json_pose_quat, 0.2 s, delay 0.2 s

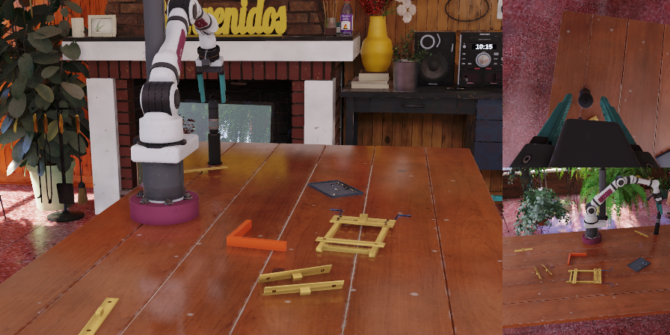R -21 578 213, -2 31 -95, 100 3 -1, 55. Camera 556 -1611 514, -20 95 -23, 98 20 -1
{"arm": {"position": [-0.021, 0.578, 0.213], "rotation": [0.113, -0.687, -0.710, -0.106], "gripper": 0.055}}

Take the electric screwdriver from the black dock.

{"arm": {"position": [-0.021, 0.579, 0.157], "rotation": [0.114, -0.687, -0.710, -0.106]}}
